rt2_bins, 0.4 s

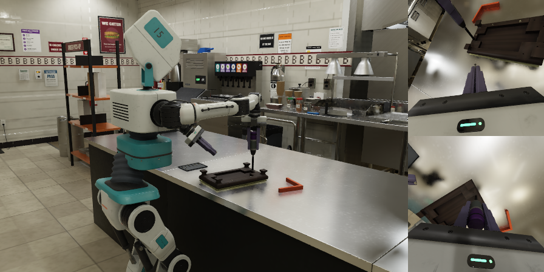R 605 -147 161, 0 0 -100, 71 -71 0, 33. L 484 35 112, 56 -51 -65, -82 -40 -40, 2. Base. Camera -668 -1424 588, 58 79 -20, 80 -60 0

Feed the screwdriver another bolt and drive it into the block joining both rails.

0 127 129 137 128 127 131 255 128 128 128 128 128 128 255 128 128 128
